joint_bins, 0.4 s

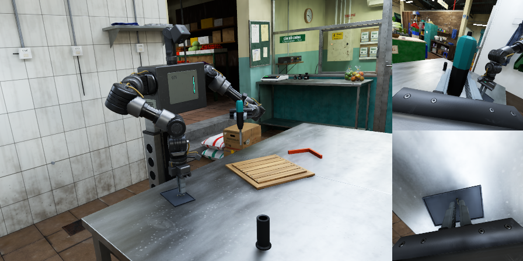R joints 91 46 -122 103 -59 -6 -112, 474 -358 34, 0 1 -100, 97 -23 0, 10. L joints 40 33 -60 123 -4 -25 -128, 523 -6 284, 57 -82 0, -82 -57 0, 32. Torso joints 730. Base. Camera 1369 -1083 588, -71 66 -25, 69 72 -7

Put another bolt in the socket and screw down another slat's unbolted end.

121 122 129 123 131 126 133 23 128 128 128 128 128 128 128 1 128 128 128 128
